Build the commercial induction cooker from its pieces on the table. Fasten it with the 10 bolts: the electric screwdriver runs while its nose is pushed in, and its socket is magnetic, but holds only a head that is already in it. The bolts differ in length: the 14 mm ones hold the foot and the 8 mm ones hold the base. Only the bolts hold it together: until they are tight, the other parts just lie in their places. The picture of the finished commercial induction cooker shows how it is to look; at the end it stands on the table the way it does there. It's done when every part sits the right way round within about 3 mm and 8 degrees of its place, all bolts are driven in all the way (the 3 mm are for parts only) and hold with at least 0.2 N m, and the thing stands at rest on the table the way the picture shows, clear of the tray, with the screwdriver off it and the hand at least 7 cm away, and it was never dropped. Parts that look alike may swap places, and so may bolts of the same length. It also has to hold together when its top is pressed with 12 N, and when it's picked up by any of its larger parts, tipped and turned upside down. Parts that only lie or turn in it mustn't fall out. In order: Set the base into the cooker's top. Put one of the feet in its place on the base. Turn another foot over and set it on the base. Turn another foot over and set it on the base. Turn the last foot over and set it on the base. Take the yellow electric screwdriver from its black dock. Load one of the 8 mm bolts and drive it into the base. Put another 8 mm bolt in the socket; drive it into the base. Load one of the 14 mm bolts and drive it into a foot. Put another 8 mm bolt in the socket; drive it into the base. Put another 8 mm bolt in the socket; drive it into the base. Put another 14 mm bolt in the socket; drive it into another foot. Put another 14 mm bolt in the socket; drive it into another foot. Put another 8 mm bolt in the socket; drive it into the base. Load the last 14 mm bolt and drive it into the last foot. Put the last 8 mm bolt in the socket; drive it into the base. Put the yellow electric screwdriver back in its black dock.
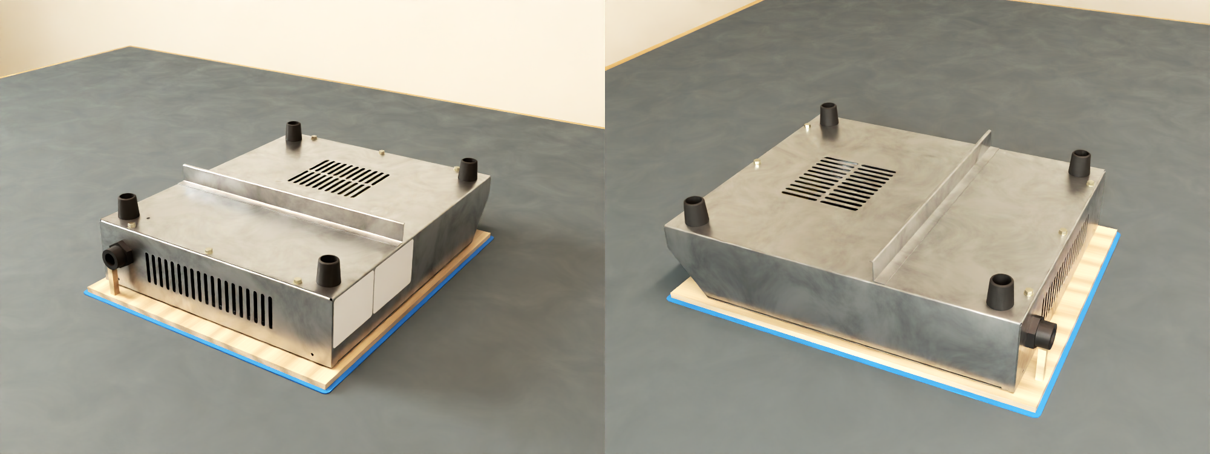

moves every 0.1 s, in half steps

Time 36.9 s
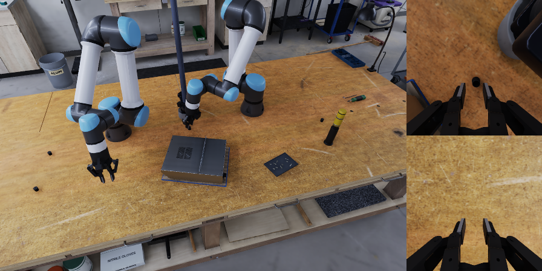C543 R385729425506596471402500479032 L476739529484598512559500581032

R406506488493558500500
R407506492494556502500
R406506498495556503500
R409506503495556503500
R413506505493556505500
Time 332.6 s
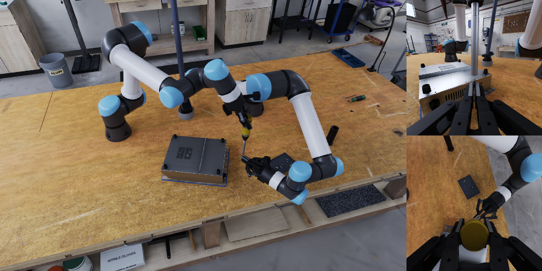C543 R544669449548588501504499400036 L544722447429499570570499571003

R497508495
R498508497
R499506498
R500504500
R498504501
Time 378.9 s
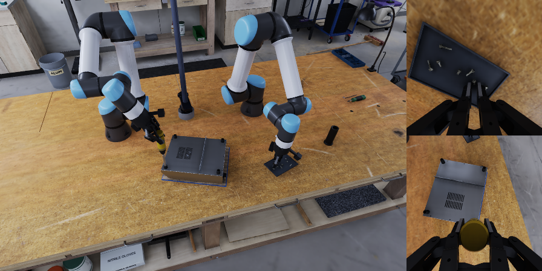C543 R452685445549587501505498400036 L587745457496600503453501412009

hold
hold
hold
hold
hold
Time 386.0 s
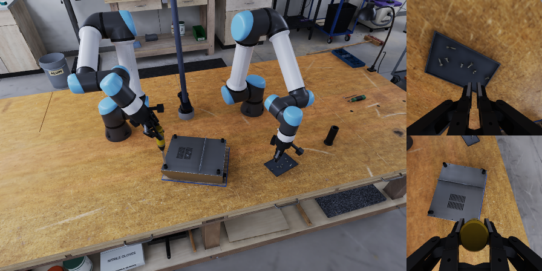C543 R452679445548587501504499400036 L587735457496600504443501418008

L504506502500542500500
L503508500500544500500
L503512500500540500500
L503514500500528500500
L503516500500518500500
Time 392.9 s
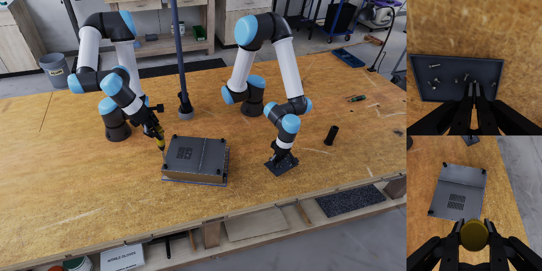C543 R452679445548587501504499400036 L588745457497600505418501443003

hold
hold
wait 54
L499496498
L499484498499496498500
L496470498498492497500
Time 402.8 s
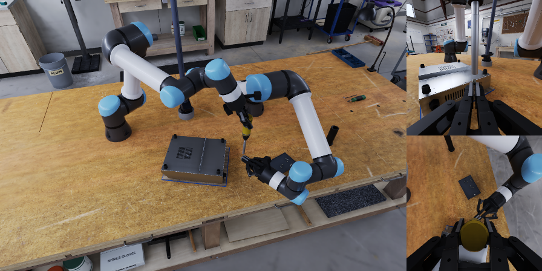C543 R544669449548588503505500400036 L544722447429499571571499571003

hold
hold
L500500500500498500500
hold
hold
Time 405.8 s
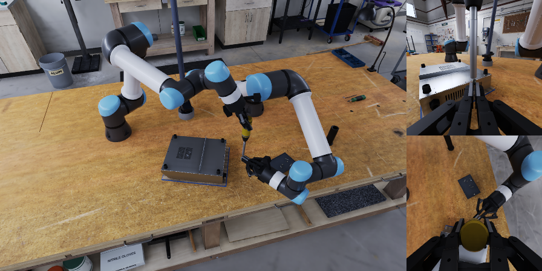C543 R544671448548588503505500400036 L544722447429499570570500571003

R499508498
R500504500
R498504501
hold
R498500501
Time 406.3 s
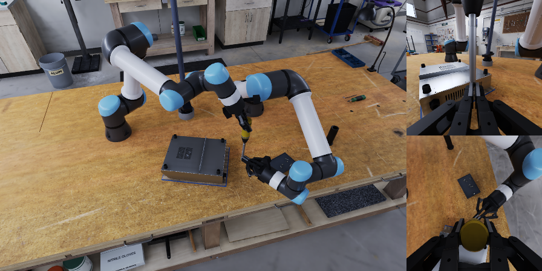C543 R544672448548588502505500400036 L544722447429499570570500571003

R500502500
hold
hold
R498502501 L498498501500500500497
hold
L500498500
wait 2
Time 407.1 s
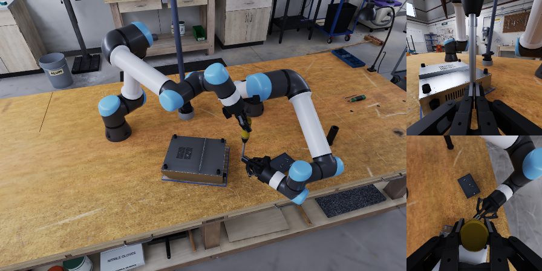C543 R543672448548588503505500400036 L544722447429500570570500571002

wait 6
R501500502
R502500503
hold
R501502504 L500500500
R500506503
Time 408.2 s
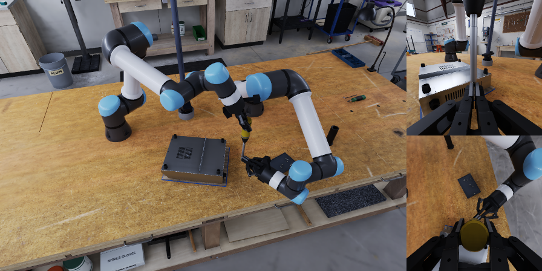C543 R544673449548588502505500400036 L544723447429500570570500571002

R500508500
R500510500
R502508499
R502506499
R502506499
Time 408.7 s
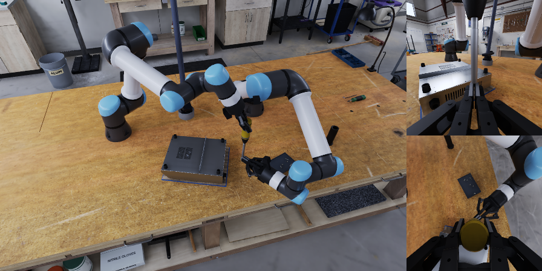C543 R544674449548588502505500400036 L544723447429500570570500571002

R502502499
R502496499
R500494500
hold
hold
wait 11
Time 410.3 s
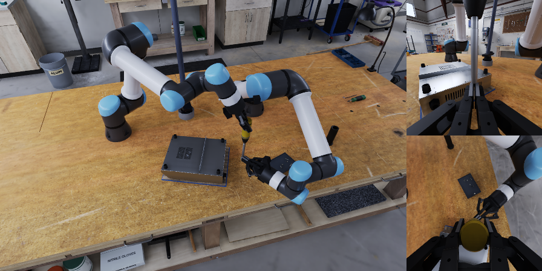C543 R544673449548588503505500400036 L544722447429499570570500571002

hold
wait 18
L500500500500500500503
hold
hold
R500496500
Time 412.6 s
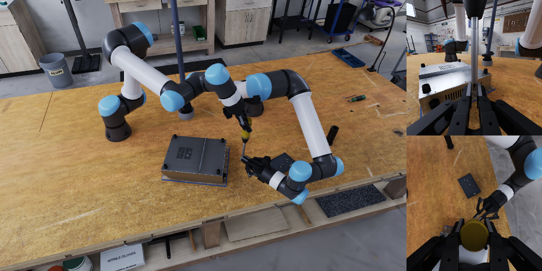C543 R544673449548588503505500400036 L544722447429499570570500571008

R498492501 L505502497
R494484502 L512504489499500498500
R481480504 L517506486498494497500
R461480507 L522506487494486492500
R440486512 L526508489490476485500
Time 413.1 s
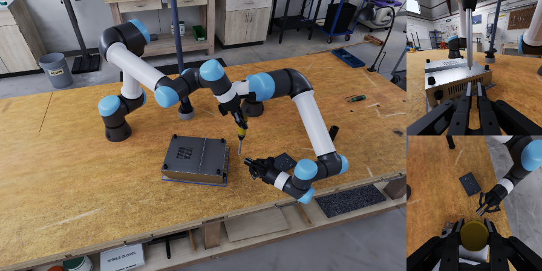C543 R538669451548587502505500400036 L548724445424505565565499576008

R419494517 L528506495484468477500
R404502520 L526508499482462471500
R400504524 L526506502482458467500
R400506524 L525508504483456465500
R396508526 L527506503485456464500
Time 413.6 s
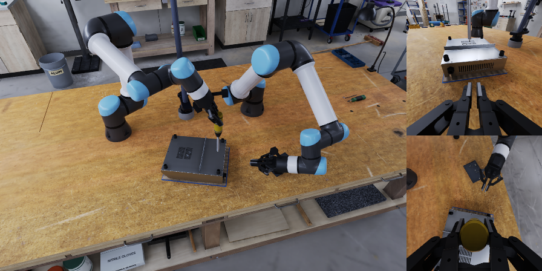C543 R512671457549587502505500400036 L555726445412535531533498595008

R395510524 L527508503489456464500
R395508524 L527506503493456461500
R397506523 L527506503496456459503
R397506523 L528506505499456460500
R394506523 L531506505501454460500
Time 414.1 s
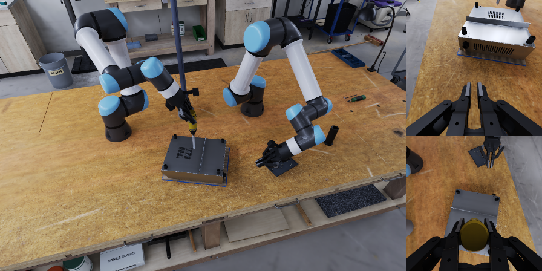C543 R483673464549587502505500400036 L563729445424564496492497600011

R396508522 L529508504504454461500
R396508522 L528508505507456461500
R400508521 L529508507511456463500
R412510520 L529506507515456465500
R430518515 L529506507516456467500
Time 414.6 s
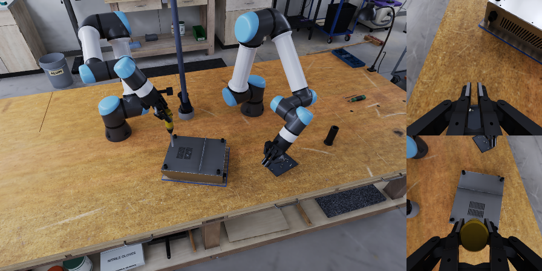C543 R457676470549587502504500400036 L571731447455587478452497587011

R452522509 L529508507519456467500
R476522504 L529508507522456468500
R490516502 L532508507525456470500
R497508500 L532506507528456473500
R499502498 L530506508529458475500
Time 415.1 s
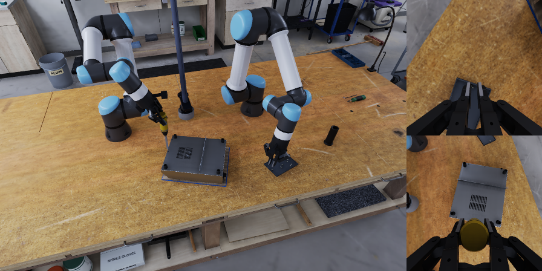C543 R453681471548588503505500400036 L579732449487598487420498560011

L528506509530458477500
L528506509534456479500
L528506509536456485500
L527506511535456488500
L526504509536458489500
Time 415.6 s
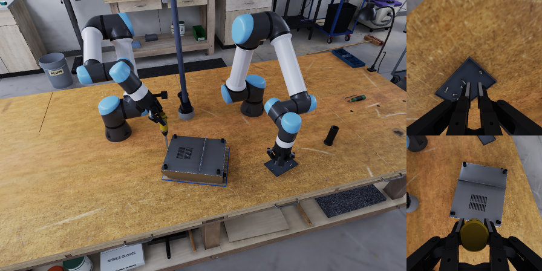C543 R452681471548588502505500400036 L587734452502599515403499523011

L526504509539458493500
L526504509538458495500
L526506509536460499500
L521510510533464502500
L517514507526470502500
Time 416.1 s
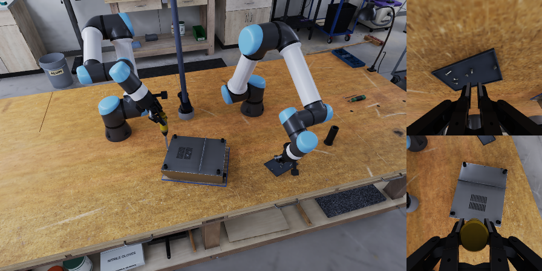C543 R452681471548588502505500400036 L593736454494589545401500486011

L509514503516482501500
L506512501510492500500
L503508500506496501500
hold
hold
hold
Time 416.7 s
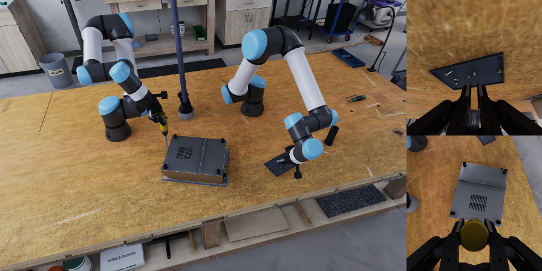C543 R453681471548588503505500400036 L594738454490586550402501479011

hold
hold
hold
hold
hold
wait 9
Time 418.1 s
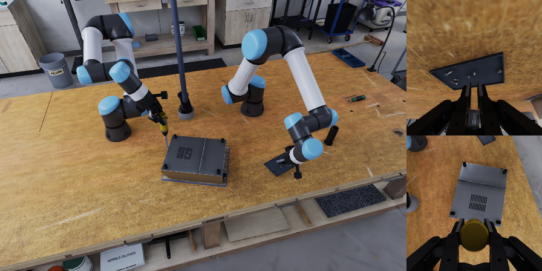C543 R453681471548588503505500400036 L594738454490586550402501479011

hold
hold
hold
hold
hold
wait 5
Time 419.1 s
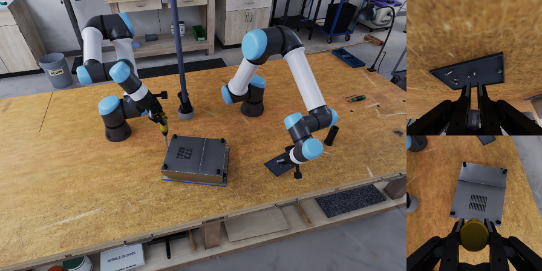C543 R453681471548588503505500400036 L594738454490586550402501479011

hold
hold
hold
hold
hold
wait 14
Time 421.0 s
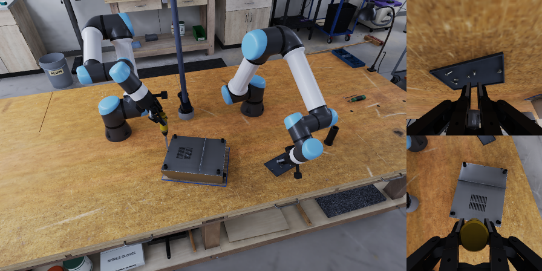C543 R453681471548588503505500400036 L594738454490586550402501479011

hold
L500502500
L500506500
L500512500
L498516501
L498516501
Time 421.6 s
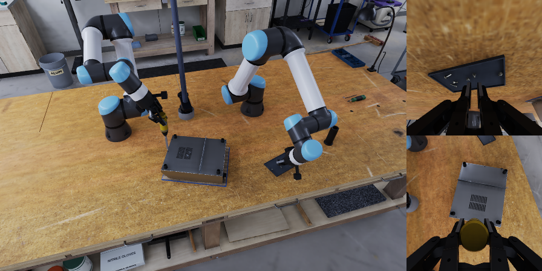C543 R452681471548588503505500400036 L594740454490586550402501479011

L500514500
L502512499
L500510500
L500508500
L500508500
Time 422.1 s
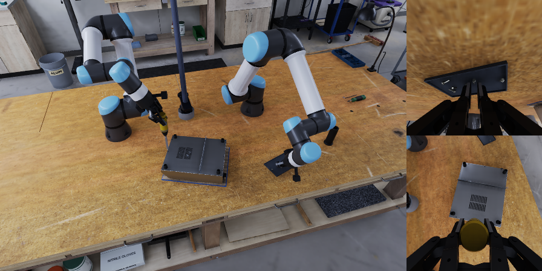C543 R452681471548588503505500400036 L594743454490586550402501479011

L500508500
hold
hold
hold
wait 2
L500502500500500500495
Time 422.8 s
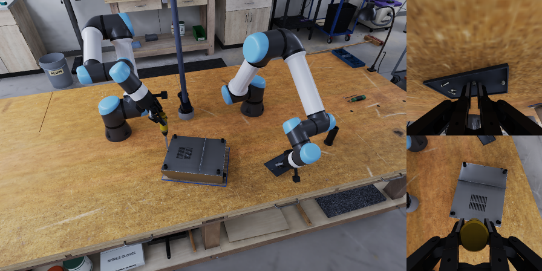C543 R452681471548588503505500400036 L594744454490586550402501479010

hold
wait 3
L500500500
hold
hold
hold
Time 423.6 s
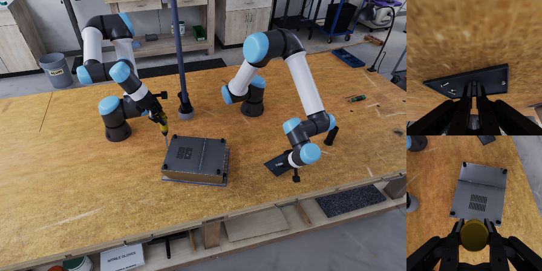C543 R452681471548588503505500400036 L594744454490586550402501479006

L497498500
L494496499
L493498497
L493500497
L494502499
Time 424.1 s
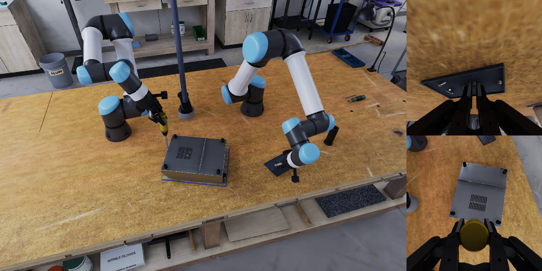C543 R452681471548588503505500400036 L593744454490586550402501479006

L497502500
hold
L500500500500500500505
hold
hold
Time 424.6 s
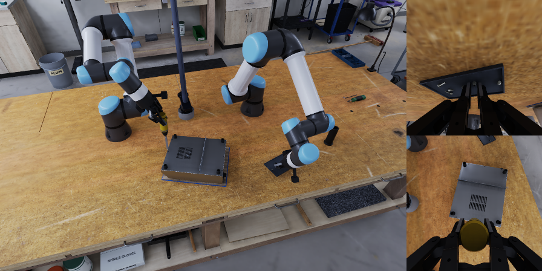C543 R452681471548588503505500400036 L593744454490586550402501479011

hold
hold
hold
hold
hold
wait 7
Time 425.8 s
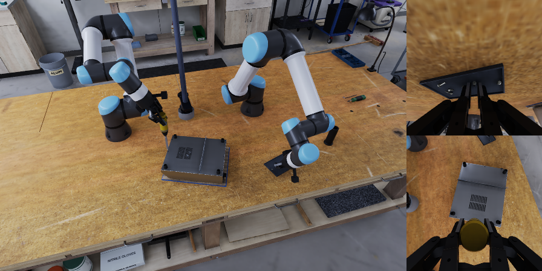C543 R452681471548588503505500400036 L593744454490586550402501479011

hold
hold
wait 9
L500496500
L500488500500502500500
L500482500500508500500
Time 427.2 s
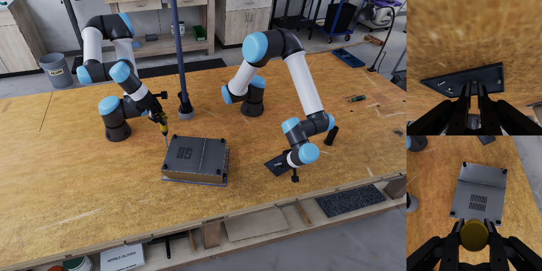C543 R452681471548588503505500400036 L593743454490586550402501480011

L500480500497518500500
L501480502497528500500
L503486500497540500500
L504494502497550500500
L502498503496554501500
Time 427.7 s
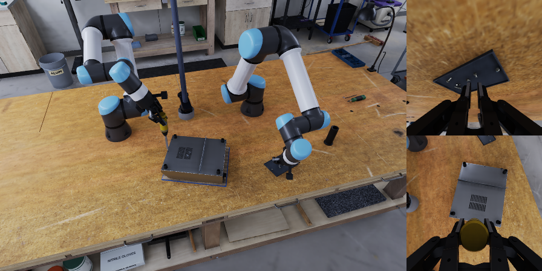C543 R453681471548588503505500400036 L593739454505587548401500510011

L504498502496556501500
L503500500496556501500
L503500500496556501500
L501498502496556501500
L502498503496556501500
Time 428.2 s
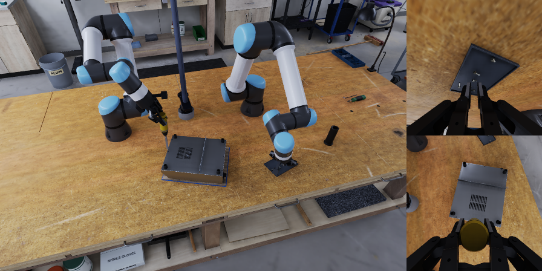C543 R452681471548588503505500400036 L594739454526589537420499560011

L501498502497556502500
L501500502497556502500
L503500500495556503500
L501500502496556505500
L501498502498556504500
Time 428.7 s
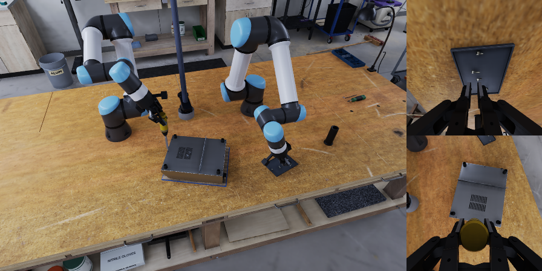C543 R452681471548588503505500400036 L595739455537591517461499592011

L501500502498556504500
L501500502498556504500
L500500500500556503500
L500500500501556504500
L501500502501556504500
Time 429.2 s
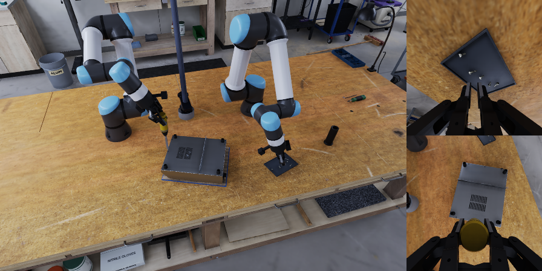C543 R452681471548588503505500400036 L595738455536593497513499599011

L501500502501556504500
L498500501501556504503
L498498501501556504500
L500500503502556503494
L501500502502556503500
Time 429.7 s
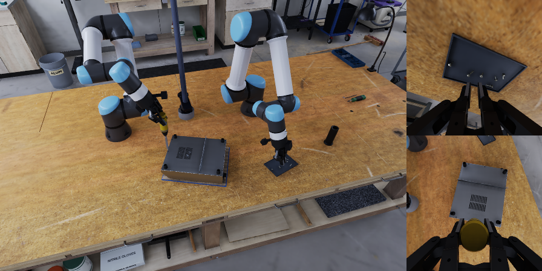C543 R452681471548588503505500400036 L594738455526595481562499579007

L501498502502556503500
L500498503505556504500
L500500503505556504500
L500500503504556502500
L500498503504556502500
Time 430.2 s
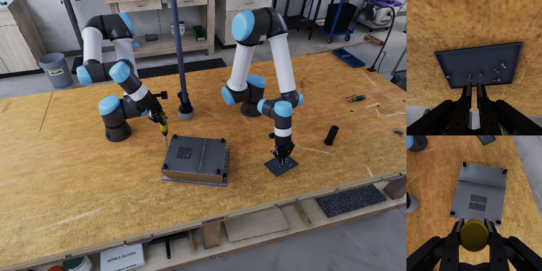C543 R452681471548588503505500400036 L594738456511596475593499536009

L498498504504556502500
L500500503504556502500
L500500503506556501500
L500498503504556499500
L501498504504556499500
